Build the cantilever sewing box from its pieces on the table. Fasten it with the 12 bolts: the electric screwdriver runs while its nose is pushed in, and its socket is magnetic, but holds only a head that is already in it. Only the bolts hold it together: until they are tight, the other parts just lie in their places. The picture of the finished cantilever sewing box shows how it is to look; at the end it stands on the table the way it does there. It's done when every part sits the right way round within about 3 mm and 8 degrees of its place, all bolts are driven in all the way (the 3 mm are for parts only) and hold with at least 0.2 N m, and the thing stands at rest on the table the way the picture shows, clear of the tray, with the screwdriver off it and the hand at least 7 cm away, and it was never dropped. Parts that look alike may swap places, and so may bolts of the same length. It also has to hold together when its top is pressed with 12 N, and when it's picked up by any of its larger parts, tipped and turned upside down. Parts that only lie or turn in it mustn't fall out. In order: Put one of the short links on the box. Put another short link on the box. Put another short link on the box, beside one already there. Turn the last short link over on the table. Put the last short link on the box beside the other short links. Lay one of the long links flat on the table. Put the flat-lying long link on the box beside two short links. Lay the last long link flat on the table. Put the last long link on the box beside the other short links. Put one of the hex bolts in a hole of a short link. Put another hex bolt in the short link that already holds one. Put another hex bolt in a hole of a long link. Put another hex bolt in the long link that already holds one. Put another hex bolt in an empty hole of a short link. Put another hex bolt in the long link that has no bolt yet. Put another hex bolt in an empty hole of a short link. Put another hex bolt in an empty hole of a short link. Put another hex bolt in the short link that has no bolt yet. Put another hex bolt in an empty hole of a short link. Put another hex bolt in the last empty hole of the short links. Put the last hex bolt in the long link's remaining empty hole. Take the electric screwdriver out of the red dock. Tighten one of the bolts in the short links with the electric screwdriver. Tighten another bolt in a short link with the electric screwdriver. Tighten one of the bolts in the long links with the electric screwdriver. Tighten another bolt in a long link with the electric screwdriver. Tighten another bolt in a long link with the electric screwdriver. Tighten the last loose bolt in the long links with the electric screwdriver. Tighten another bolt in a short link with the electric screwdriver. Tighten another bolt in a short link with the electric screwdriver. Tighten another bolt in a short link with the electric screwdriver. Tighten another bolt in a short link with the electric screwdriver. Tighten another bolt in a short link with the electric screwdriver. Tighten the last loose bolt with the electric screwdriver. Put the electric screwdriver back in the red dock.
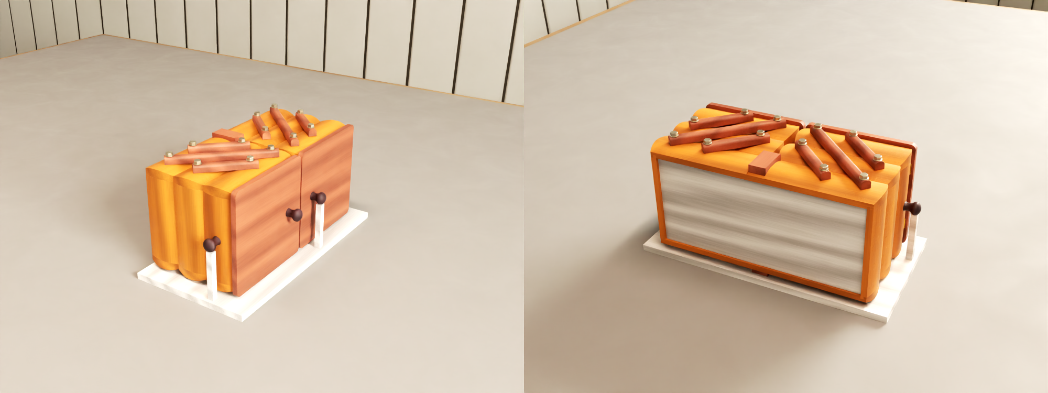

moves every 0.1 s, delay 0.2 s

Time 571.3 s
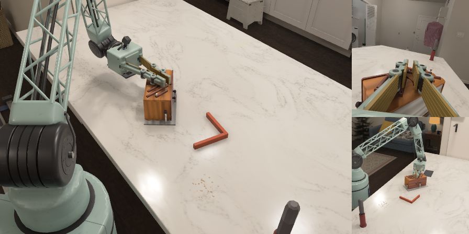C540 R486674510575506434434498425015e424558524

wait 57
R500499500
R500498500
R500497500
R500496500
R500494500
R498491504500498502500
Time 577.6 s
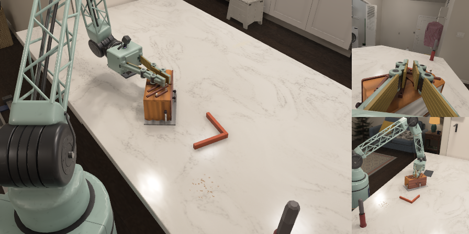C540 R486673510575506434434498425015e424557523

R496488508500496505500
R493486513500493508500
R491486519500491511503
R487487525500488514503
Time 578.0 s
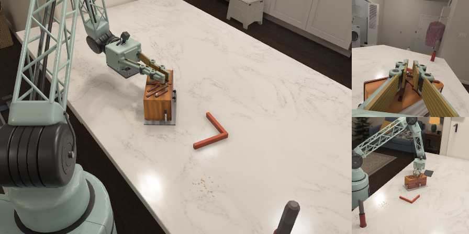C540 R485669512577510437437495422015e421550519

R485489530500485517503
R483493533500483519495
R483496535500482520494
R483501535501482521500
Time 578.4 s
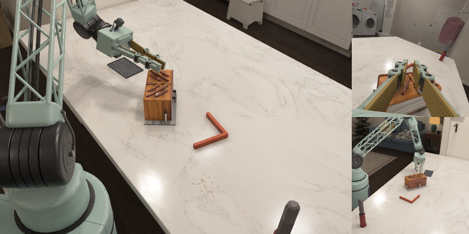C540 R479663523583527452455482412016e413534507

R482503535501482521500
R482506536501482522500
R482508536501482522500
R482511536501481522500
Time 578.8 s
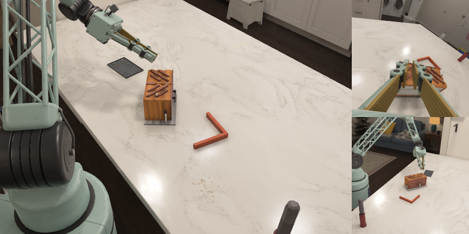C540 R472663536583547470481474405012e411524498

R482514536501481522500
R482516536501482523500
R482518535502482523500
R482521535502482523500
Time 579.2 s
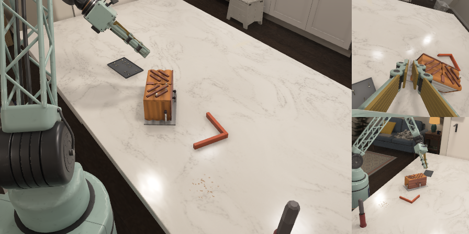C540 R464667551571570489514471405012e413515489

R481524536502481523500
R483526535501482522500
R484527531502484521500
R487528528502486520500
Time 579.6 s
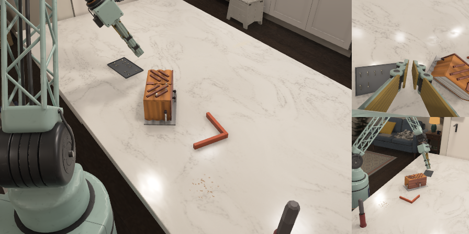C540 R456676566548588504545479413012e420512486

R489527524502488517500
R491524520502490514500
R494521514502492511500
R497515508502495507500
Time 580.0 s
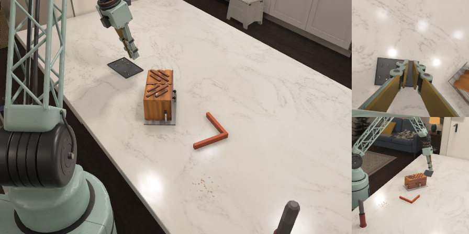C540 R450686578524596511565492424012e428517491

R499509503
R499506500
R500503499501500502500
hold
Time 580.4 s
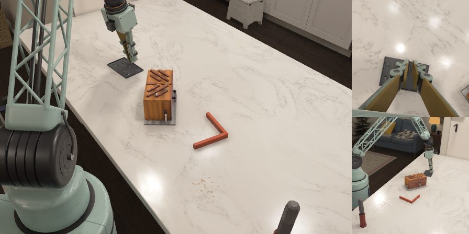C540 R448693582514598513571499430012e432521495

hold
hold
hold
hold
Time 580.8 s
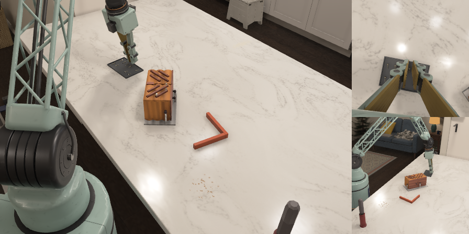C540 R448693582513598514571501430012e433520495

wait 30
R500501500
R500503500
R500505500500501500500
R500506500
R500505499
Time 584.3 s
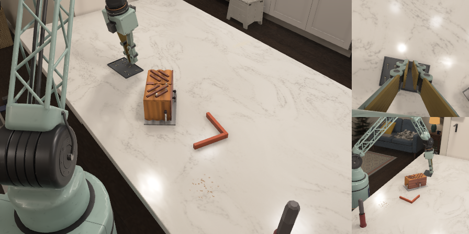C540 R448694582513598514571501430012e433521496

R501505499
R500504500
R500504500
R500503500
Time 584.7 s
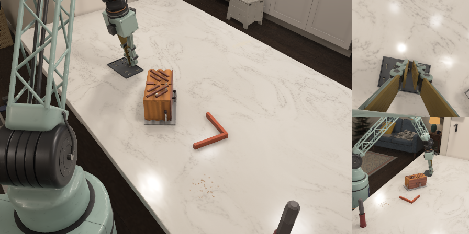C540 R448697582513598514570501429012e433522497

R500503500
R500503500
hold
hold
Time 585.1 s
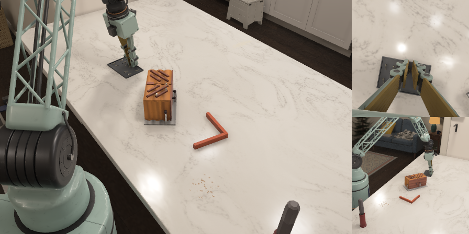C540 R448698582513598514570501429012e433523498

R500501500500501500496
hold
hold
hold
hold
